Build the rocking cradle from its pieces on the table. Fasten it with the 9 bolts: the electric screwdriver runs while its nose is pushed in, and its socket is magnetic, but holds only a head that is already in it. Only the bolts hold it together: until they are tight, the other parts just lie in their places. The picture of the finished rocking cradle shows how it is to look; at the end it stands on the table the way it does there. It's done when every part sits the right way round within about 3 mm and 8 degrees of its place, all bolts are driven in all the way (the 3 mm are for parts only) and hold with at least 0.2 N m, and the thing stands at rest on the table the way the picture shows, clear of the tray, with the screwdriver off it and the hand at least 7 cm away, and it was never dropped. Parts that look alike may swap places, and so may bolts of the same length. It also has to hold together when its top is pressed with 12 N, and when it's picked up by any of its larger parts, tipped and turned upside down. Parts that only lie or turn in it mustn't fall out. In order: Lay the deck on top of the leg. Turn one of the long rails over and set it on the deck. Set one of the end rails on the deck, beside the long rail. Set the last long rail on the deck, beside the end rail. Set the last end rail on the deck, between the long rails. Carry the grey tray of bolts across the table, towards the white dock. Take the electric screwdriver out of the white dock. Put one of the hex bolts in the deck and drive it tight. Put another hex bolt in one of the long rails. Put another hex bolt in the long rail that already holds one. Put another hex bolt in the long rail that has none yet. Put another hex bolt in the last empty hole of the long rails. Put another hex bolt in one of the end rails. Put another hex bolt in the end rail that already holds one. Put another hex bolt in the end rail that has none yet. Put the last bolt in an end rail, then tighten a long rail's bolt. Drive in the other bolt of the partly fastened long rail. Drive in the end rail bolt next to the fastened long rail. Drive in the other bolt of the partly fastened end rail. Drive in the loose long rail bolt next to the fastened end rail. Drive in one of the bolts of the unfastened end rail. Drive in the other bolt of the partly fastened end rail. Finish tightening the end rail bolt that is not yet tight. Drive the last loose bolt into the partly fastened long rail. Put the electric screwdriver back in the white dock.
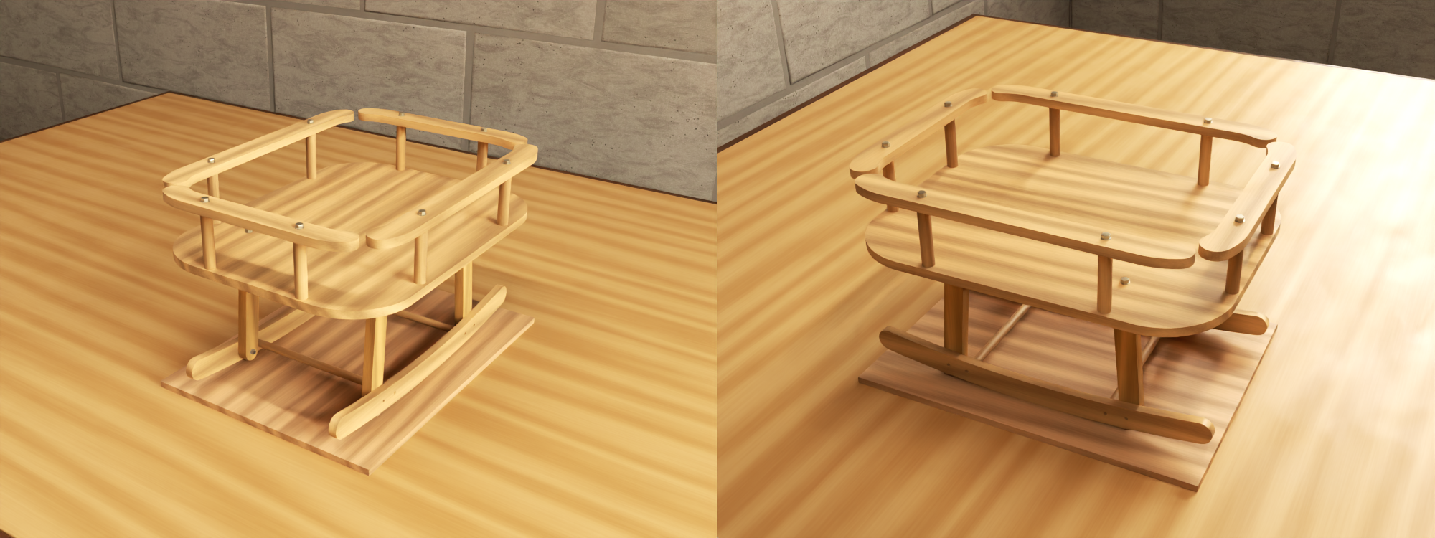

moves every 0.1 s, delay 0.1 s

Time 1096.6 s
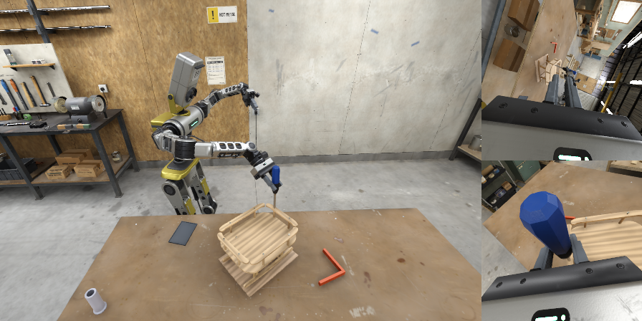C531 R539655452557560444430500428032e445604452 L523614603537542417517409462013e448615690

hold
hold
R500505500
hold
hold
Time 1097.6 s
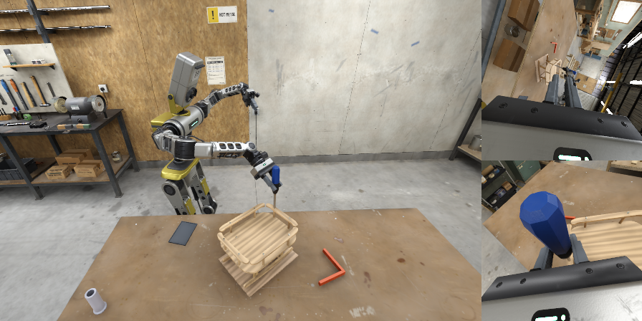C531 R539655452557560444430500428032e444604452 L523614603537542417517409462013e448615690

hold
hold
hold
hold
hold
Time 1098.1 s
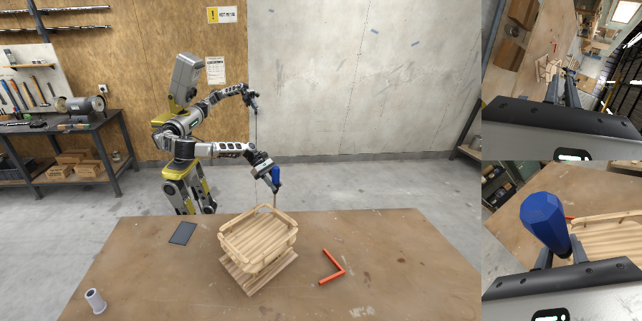C531 R539655452557560444430500428032e444604452 L523614603537542417517409462013e448615690

hold
hold
hold
hold
hold
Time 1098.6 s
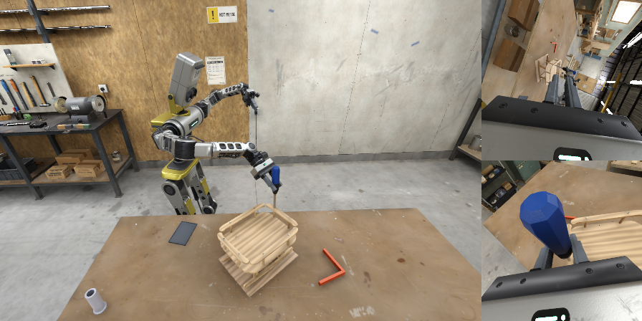C531 R539656452557560444430500428032e444604452 L523614603537542417517409462013e448615690

R500505500
R499506500
R499506500
R500507500
R500507500
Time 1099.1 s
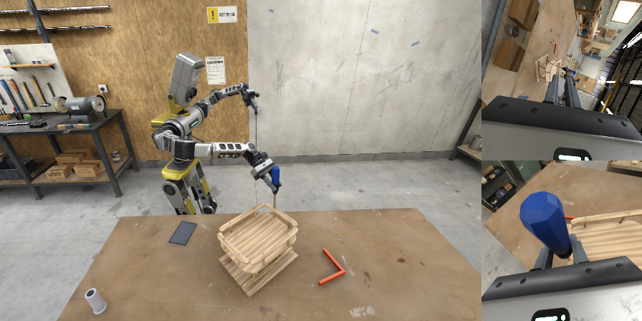C531 R539656452558560444430500428032e444604452 L523614603537542417517409462013e448615690

R500507500
hold
R500507499
hold
R500507499
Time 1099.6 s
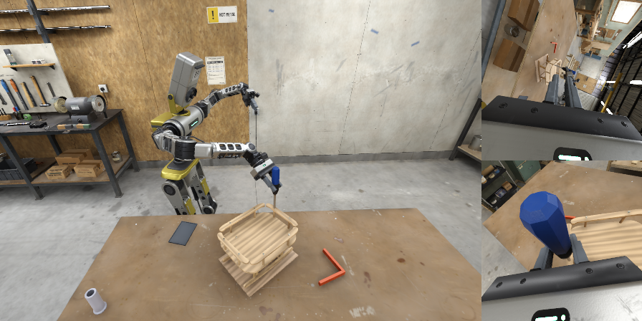C531 R539656452558560444430500428032e444604452 L523614603537542417517409462013e448615690

hold
hold
hold
hold
hold
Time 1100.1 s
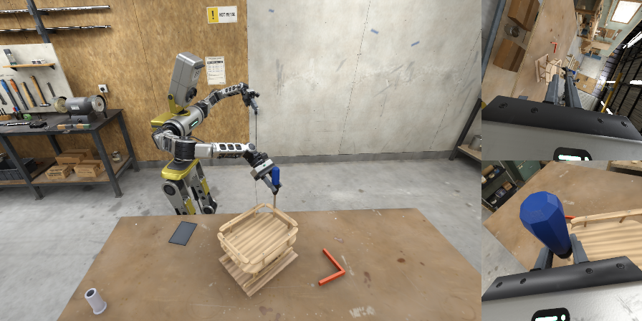C531 R539657452558560445430500428032e444604452 L523614603537542417517409462013e448615690

hold
hold
hold
hold
hold
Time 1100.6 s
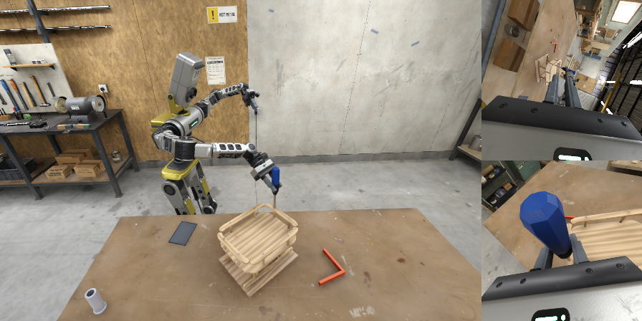C531 R539657452558560445431500428032e444604452 L523614603537542417517409462013e448615690

hold
hold
hold
hold
hold
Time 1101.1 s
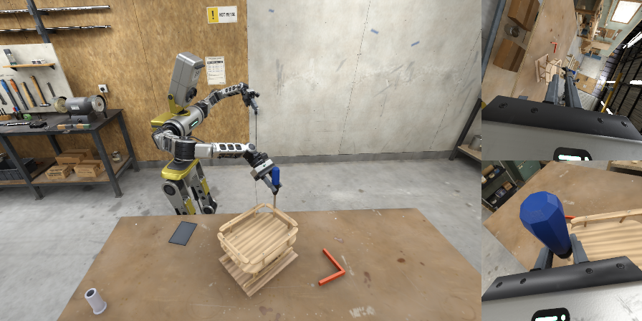C531 R539657452558560445430500428032e444604452 L523614603537542417517409462013e448615690

hold
hold
hold
hold
hold
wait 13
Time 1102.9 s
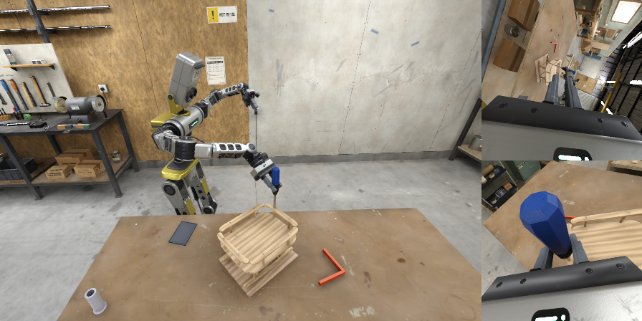C531 R539657452558560445430500428032e444604452 L523614603537542417517409462013e448615690

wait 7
R500506500500499501500
R500505500500496501500e497498498
R500500500501494501500
R500487500501496501500
R500476500
